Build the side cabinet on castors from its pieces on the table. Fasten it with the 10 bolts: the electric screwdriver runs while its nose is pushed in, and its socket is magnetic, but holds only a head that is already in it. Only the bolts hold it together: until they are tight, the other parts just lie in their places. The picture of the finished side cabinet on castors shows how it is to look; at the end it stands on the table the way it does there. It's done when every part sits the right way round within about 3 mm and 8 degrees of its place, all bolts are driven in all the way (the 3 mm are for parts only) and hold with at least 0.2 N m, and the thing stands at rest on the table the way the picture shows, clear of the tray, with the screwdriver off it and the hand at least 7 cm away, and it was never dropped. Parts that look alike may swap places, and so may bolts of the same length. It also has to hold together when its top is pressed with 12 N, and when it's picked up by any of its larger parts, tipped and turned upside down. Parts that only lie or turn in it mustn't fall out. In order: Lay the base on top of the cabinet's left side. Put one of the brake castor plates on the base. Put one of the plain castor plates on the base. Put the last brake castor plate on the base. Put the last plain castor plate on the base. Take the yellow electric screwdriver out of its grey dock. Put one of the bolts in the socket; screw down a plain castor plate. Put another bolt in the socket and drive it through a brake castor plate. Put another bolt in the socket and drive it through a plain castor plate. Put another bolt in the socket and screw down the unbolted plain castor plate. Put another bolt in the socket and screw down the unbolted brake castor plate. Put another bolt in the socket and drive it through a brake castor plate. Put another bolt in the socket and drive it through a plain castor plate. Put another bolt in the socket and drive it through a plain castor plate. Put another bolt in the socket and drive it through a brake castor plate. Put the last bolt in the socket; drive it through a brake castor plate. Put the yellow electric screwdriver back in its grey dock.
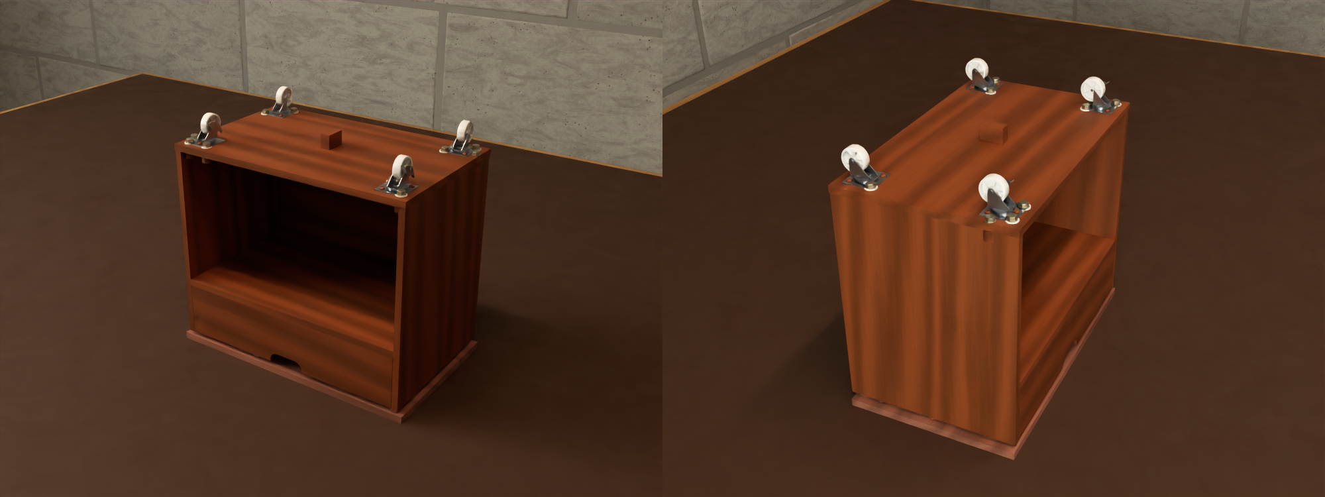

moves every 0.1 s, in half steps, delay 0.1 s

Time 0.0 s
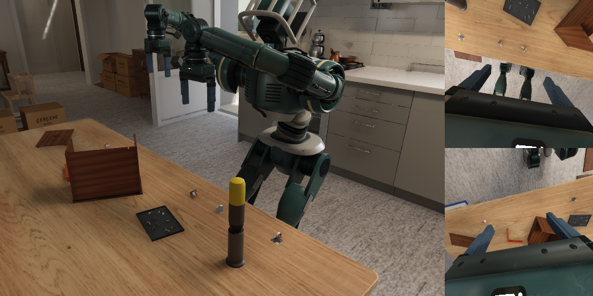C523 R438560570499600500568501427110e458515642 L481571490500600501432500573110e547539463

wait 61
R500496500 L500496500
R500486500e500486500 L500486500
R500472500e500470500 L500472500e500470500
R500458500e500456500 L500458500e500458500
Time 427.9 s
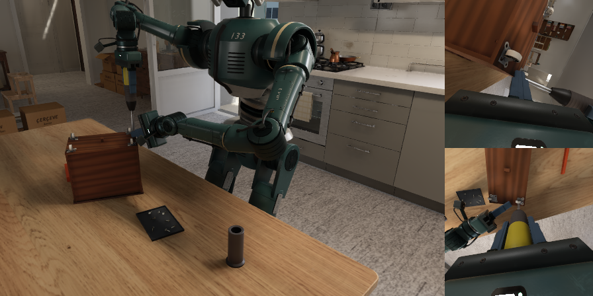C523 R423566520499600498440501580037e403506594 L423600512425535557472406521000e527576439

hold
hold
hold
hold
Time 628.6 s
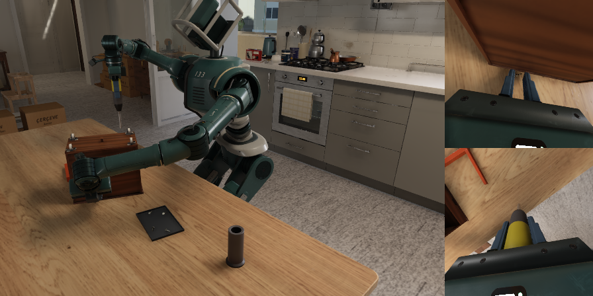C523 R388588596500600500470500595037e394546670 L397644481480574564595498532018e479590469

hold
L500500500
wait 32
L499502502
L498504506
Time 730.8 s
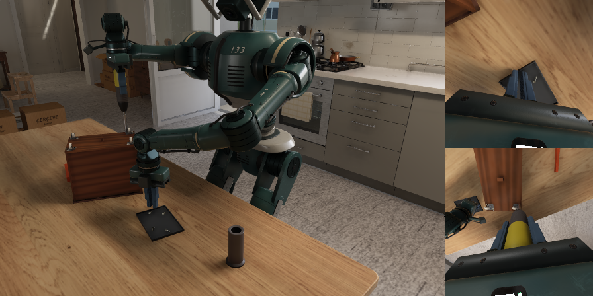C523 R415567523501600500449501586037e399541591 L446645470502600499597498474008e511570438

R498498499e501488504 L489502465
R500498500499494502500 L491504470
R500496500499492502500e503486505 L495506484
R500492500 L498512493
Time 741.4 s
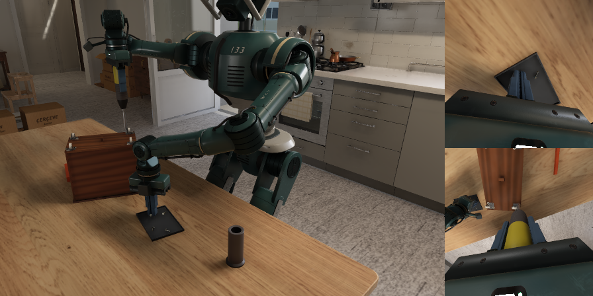C523 R415565524501600500445500584037e399535593 L446648464501600500597499477002e513572437

R503472499e504472499 L504482499504506501500
R505458485e504456487 L497470503512522508500
R507448466e506442470 L492466506518540515500
R507454441e510434451 L487462508522554522500
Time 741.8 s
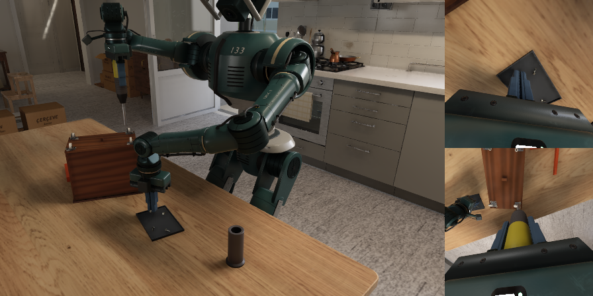C523 R415559521501600500445501584037e400529592 L446644465498600506594504465002e515570435

R506468418e515438431 L484460509524560529500
R508478408 L480456508525560534500
R509484408 L479456506522560537500
R511490411499502502500 L477456505520560542500
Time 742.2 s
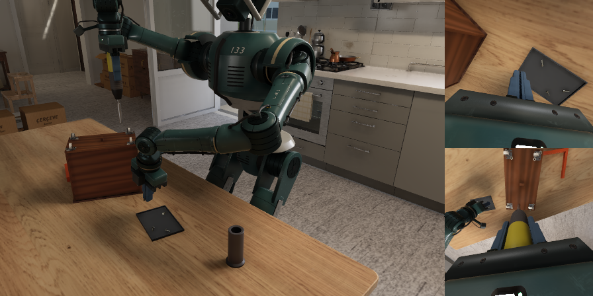C523 R417552504501600500445500584037e403517577 L443635466483595528566532432002e522569431

R511494409 L477454505516558546500
R510506413 L475456504513554549500
R508520425 L471458505513552551500
R506528451 L468458506509550554500
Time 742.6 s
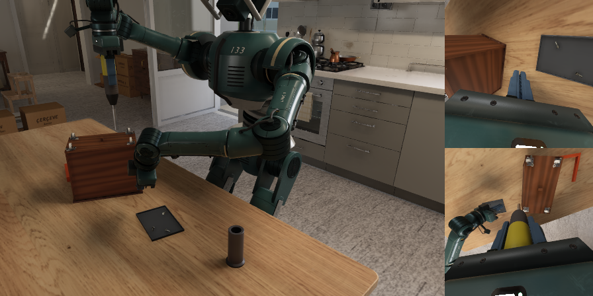C523 R419553485500600501446500584037e407515558 L437625467469581549518556419002e528572429

R504530476 L471456505508548558500
R503526492 L472456508505544561500
R503518499 L473454510504540563500
R499510502 L473454510503536566500
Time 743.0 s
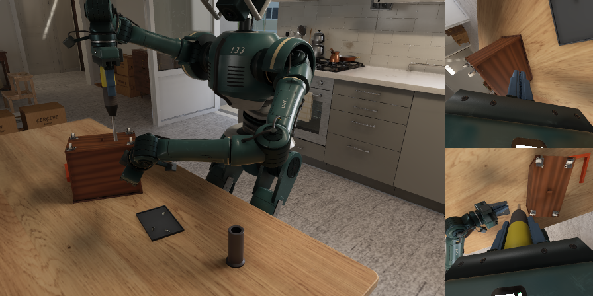C523 R420559479500600500446500584037e408518552 L430615469457561567464556426002e529577432

L473456512503532568500
L471460518500528570500
L470464522500524570500
L473472525498518563500
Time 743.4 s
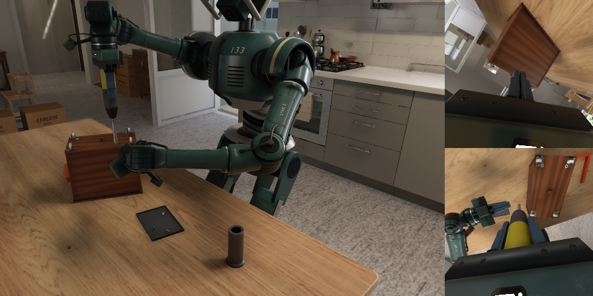C523 R420560480500600500446500584037e408519552 L424606472449535579425528440002e527585437

L478482527497512552500
L480490527499506534500
L483496526499502515500
L488498517
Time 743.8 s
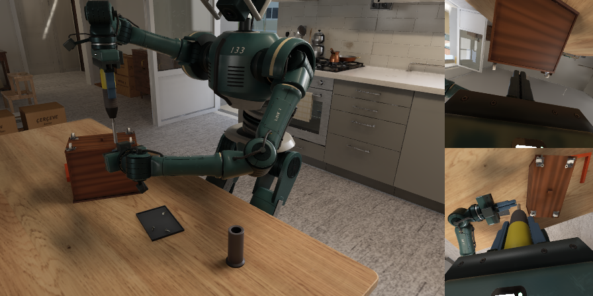C523 R420560480500600500446500584037e408519552 L419602478447518583416502446002e522591444

hold
L499500502500500500500
L502500501
hold
hold
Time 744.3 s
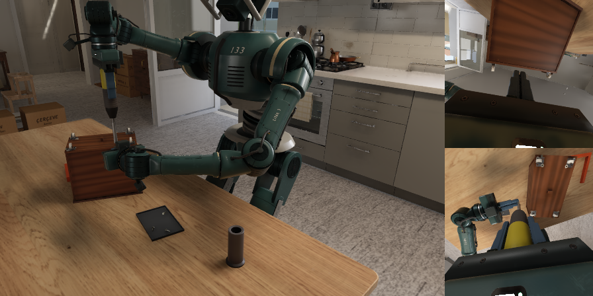C523 R420560480500600500446500584037e408519552 L418602480447518583416501446002e521591445

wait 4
R499502497
R495504496
R495506496
R497508497e500496500 L500498500
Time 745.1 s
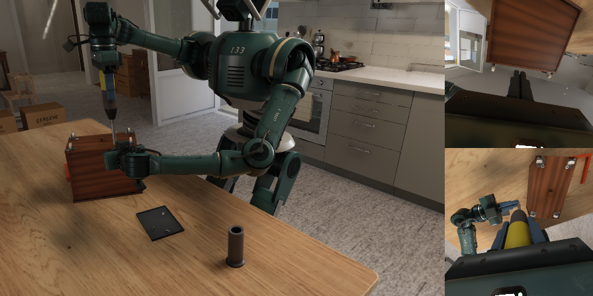C523 R419561479500600500446500584037e408519552 L418602479447518583416501446002e521591445

R501508498
R502506501
R502506501
R500506500
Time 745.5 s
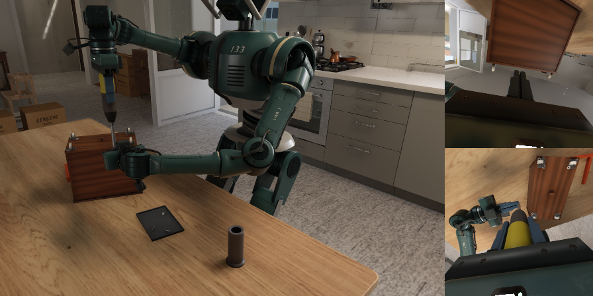C523 R419563479500600500446500584037e408519552 L418602479447519583416501446002e521591445

R500508500
R500508500
R500508500
R500510500
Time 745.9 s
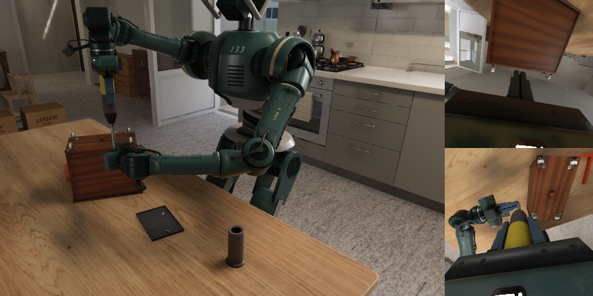C523 R419564479500600500446500584037e408519552 L418603479447519583416501446002e521591445

R500510500
R500510500
hold
R499508502
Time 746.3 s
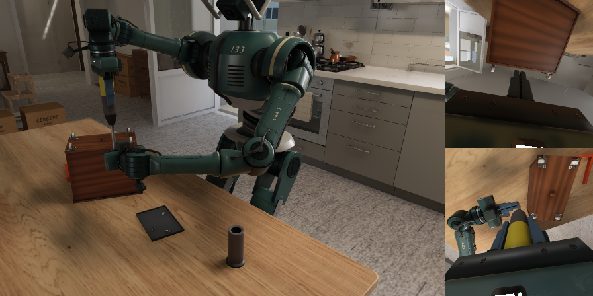C523 R419565479500600500446500584037e408520552 L418602479447519583416501446002e521591445

R500496500 L500498500500500500500
R500496500
hold
hold
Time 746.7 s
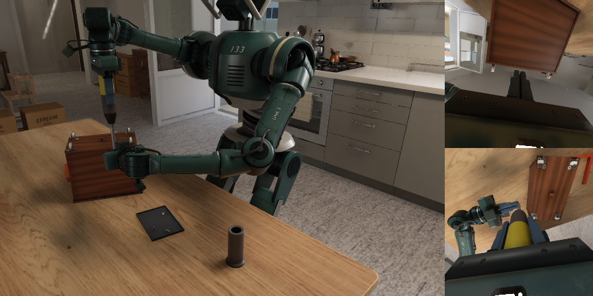C523 R419564479500600500446500584037e408520552 L418602479447520583416501446001e521590445

hold
hold
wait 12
L500498500500500500515
L500498500500500500511
